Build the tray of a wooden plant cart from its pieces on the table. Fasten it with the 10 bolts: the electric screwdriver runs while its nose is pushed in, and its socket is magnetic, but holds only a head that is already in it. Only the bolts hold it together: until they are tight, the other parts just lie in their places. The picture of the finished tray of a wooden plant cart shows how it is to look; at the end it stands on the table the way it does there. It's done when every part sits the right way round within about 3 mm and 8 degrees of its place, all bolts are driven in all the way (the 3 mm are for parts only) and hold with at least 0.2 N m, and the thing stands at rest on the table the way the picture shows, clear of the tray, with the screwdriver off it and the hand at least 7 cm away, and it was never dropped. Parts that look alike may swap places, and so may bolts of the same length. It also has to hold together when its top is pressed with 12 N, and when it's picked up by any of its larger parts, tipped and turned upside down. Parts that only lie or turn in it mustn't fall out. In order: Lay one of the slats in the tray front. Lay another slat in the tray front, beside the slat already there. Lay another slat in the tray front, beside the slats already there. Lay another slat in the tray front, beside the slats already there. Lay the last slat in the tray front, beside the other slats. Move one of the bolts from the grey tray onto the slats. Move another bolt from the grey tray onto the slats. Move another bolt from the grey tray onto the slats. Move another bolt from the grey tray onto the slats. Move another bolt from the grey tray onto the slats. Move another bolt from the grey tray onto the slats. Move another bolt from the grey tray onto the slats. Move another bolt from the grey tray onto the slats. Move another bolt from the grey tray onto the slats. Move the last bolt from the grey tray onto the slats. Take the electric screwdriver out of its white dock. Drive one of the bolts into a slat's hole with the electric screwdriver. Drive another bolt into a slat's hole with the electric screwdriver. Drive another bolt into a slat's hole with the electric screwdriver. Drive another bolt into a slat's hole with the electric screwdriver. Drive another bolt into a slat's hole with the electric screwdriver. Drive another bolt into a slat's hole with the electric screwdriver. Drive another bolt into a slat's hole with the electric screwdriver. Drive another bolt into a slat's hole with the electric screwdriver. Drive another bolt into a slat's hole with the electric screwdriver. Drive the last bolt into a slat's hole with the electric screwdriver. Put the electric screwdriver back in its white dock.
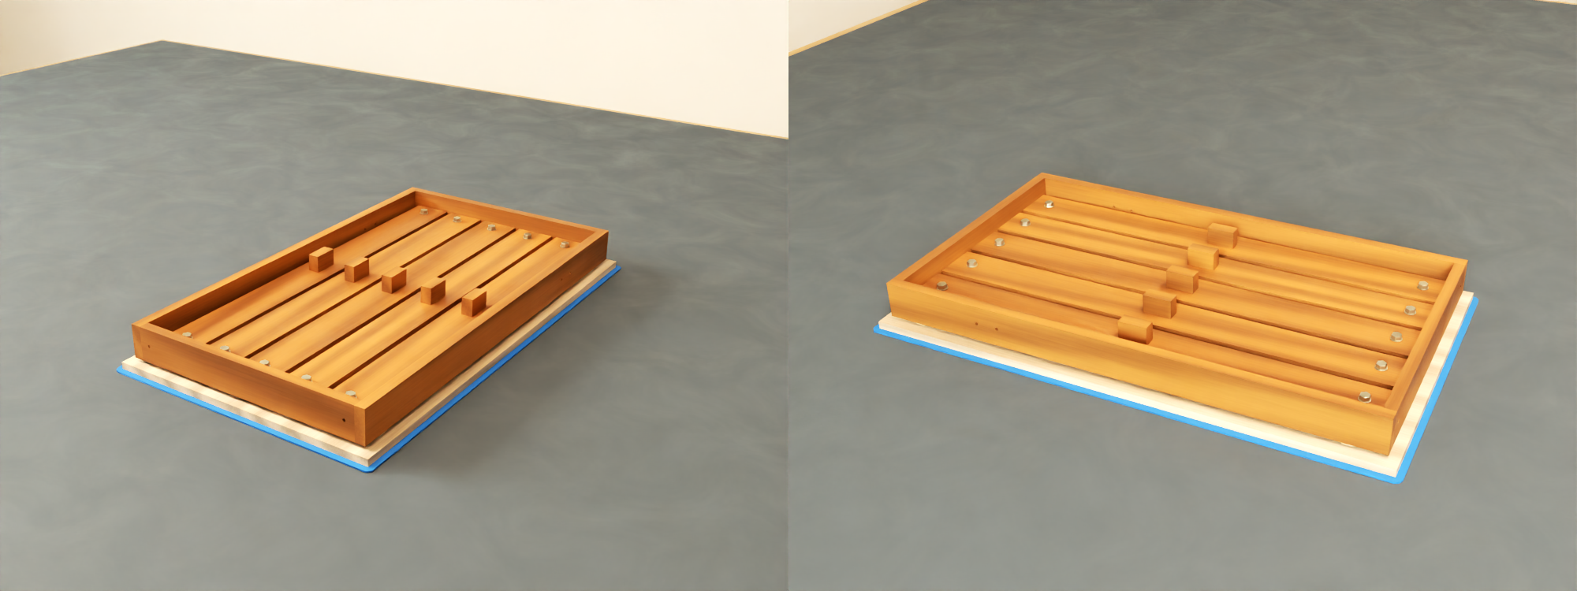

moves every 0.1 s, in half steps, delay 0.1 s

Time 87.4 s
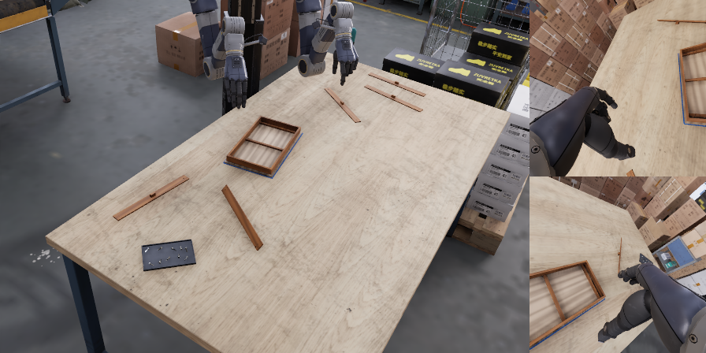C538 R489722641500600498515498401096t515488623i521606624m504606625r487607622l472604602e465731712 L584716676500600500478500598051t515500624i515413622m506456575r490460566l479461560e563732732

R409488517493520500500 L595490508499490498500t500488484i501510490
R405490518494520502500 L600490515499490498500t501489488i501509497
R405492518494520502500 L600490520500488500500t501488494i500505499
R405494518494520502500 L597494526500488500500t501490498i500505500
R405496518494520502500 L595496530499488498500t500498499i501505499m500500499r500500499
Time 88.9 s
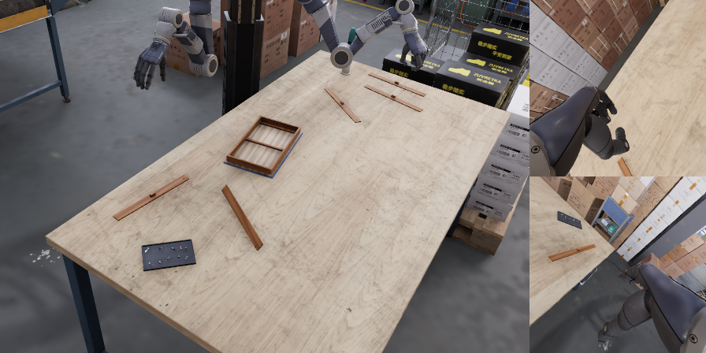C538 R413721653492598482461480410096t515488623i521606624m504606625r487607622l472604602e452736726 L657718707500600500449500586015t517474606i517432608m506456574r490460566l479461559e593720733

R443510510497516502500 L552530583500490500500
R460508508497510502500 L546532584502490499500
R477504505497506502500 L540534586501488497500
L535536589499488498500
R497500502 L528540589500490500500
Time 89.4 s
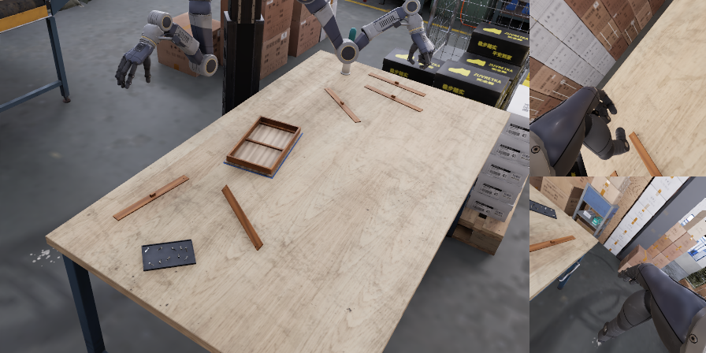C538 R399723655487597479451476416096t515488623i521606624m504606625r487607622l472604602e451736727 L671727729500600500440500580015t517474606i517432608m506456574r490460566l479461560e598719741

L522542588502490499500
L517546586502490499500
L512550587500490500500
L510552586499490498500
L505554587501490497500
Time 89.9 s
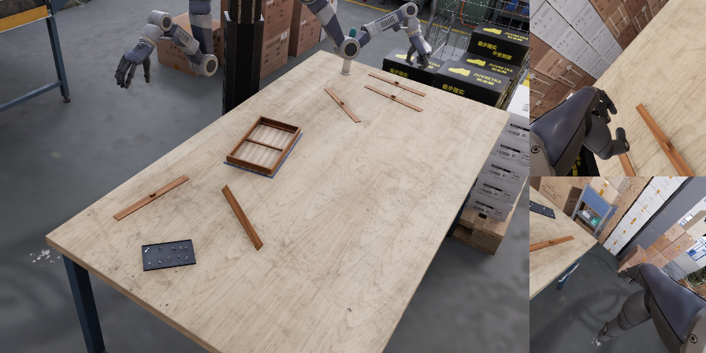C538 R399723656487597479451475417096t515488623i521606624m504606625r487607622l472604602e451736727 L678739753499600500433500574015t517474606i517432608m506456574r490460566l479461560e599719750

L499558584502490499500
L495560581500490500500
L494560580500492500500
L492560581502492499500
L488556574502492499500
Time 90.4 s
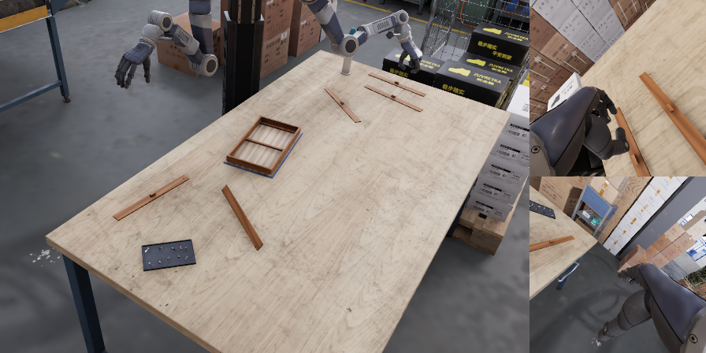C538 R399723656487597479451476416096t515488623i521606624m504606625r487607622l472604602e451736727 L678756776500600499426500568015t517474606i517432608m506456574r490460566l479461560e598720758

L486552563502494499500
L488540548502494499500
L493526533
L495514518500498500500
L497504507
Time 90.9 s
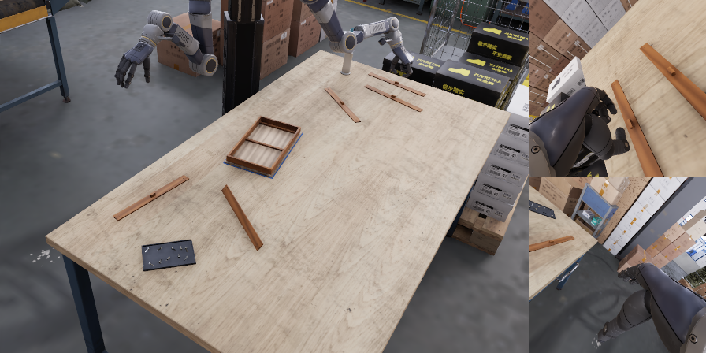C538 R399723656487597479451475417096t515488623i521606624m504606625r487607622l472604602e451736727 L676769791500600500423500563015t517474606i517432608m506456574r490460566l479461560e597719765

hold
hold
hold
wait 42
L498508497
L496522490
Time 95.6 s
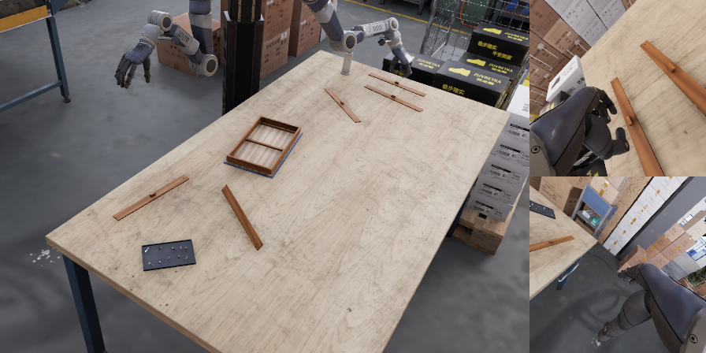C538 R399723656487597479451475417096t515488623i521606624m504606625r487607622l472604602e451736727 L676770792500600500422500563015t517474606i517432608m506456574r490460566l479461560e597719765

L495530489
L497532492
L497528495
L497522499
L498512501
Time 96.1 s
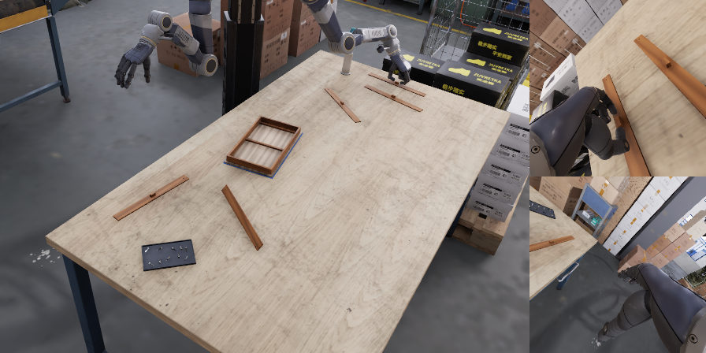C538 R399723656487597479451475416096t515488623i521606624m504606625r487607622l472604602e451736727 L675778790500600500422500563015t517474606i517432608m506456574r490460566l479461560e596721765

hold
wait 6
L498500501t500497499i501503499m500500499r500499498l500500499
Lm500500497r500500497l501500497
L498500501t500497499r500500497
Lt500498500i500502500m500500497r500500497
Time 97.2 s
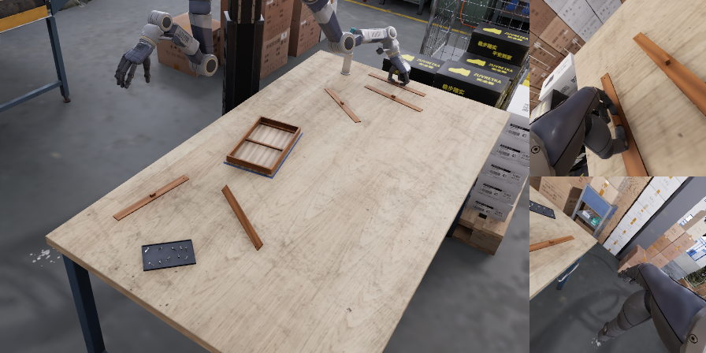C538 R399723656487597479451475417096t515488623i521606624m504606625r487607622l472604602e451736727 L675779790500600500422500563012t517472606i518434607m506456572r490460564l479461558e596721765

Lt500498500m500500497r500500497l500500498
Lm500500497l500500498
Lt500498500i500502500m500500497r500499498l500499498
Lr500499498
Lt500498500i500502500m500499498l500499499
Lt500498500i500502500r499499499l500499499
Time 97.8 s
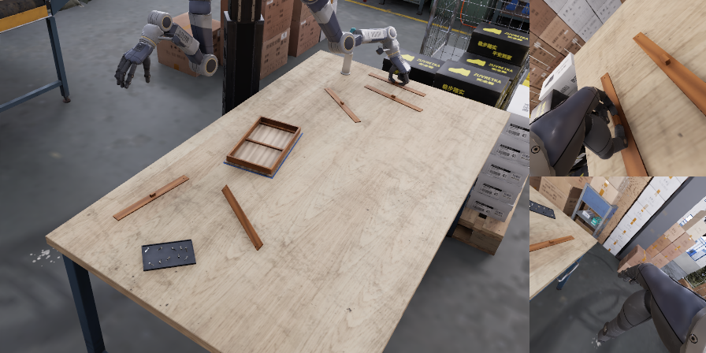C538 R399723656487597479451475416096t515488623i521606624m504606625r487607622l472604602e451736727 L675779790500600500422500563007t517469606i518437607m506456567r490459560l479460554e596721765

hold
Lt500498499
Lt500497499i500502499
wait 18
L498496501
L498484501
L497466499t501498499
L494450494500496500500
